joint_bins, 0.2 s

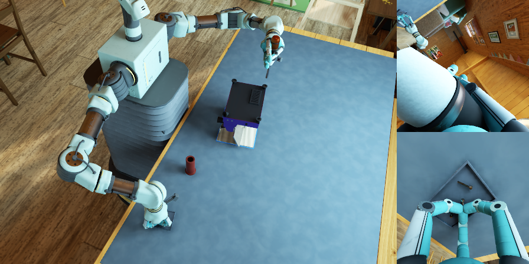R joints 102 82 -126 102 -116 79 -122, 368 -519 761, 0 -1 -100, 50 -87 0, 0, tips 0 -8 131, 7 4 131, -6 4 131. L joints 75 49 -56 92 -49 51 20, 575 112 1168, 23 -97 1, 97 23 1, 22, tips 0 -21 139, 14 -13 156, -15 -8 155. Torso joints 288. Base. Camera 718 -947 2034, -24 57 -79, 92 40 1

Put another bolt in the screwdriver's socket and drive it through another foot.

131 130 129 130 126 133 126 0 128 128 128 128 128 128 128 128 128 134 124 124 131 125 124 137 48 128 128 128 128 128 128 128 128 128 128 128 128 128
